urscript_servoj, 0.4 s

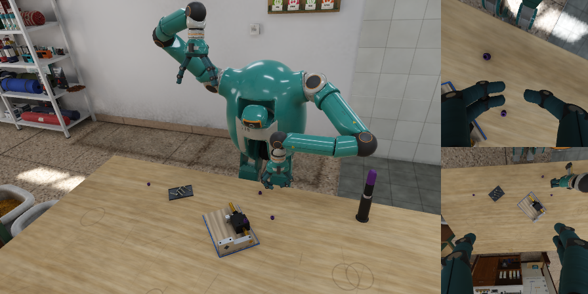R joints -27 147 87 97 -52 100 151, 344 -160 542, 26 0 -96, 0 100 0, 126, tips 0 -75 146, 12 74 147, -12 74 147. L joints 59 53 -65 131 66 -90 16, 306 138 72, 1 -2 -100, -33 94 -3, 26, tips 0 22 129, 12 -21 131, -12 -21 130. Torso joints 479. Base. Camera 1276 358 906, -77 -37 -53, -38 92 -9
servoj([-0.4667, 2.5595, 1.5136, 1.6855, -0.9064, 1.7408, 2.6372]) # right
rq_move(0) # right
set_thumb([0.000, -0.075, 0.146]) # right
set_index([0.012, 0.074, 0.147]) # right
set_middle([-0.012, 0.074, 0.147]) # right
servoj([1.0342, 0.9306, -1.1339, 2.2794, 1.1452, -1.5786, 0.2715]) # left
rq_move(201) # left
set_thumb([0.000, 0.022, 0.129]) # left
set_index([0.012, -0.021, 0.131]) # left
set_middle([-0.012, -0.021, 0.130]) # left
set_torso([0.479])
set_base([0.000, 0.000, 0.0000])

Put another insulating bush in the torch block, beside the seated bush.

servoj([1.0356, 0.7074, -1.2362, 2.2097, 1.0229, -1.6043, 0.3398]) # left
set_index([0.012, -0.022, 0.131]) # left
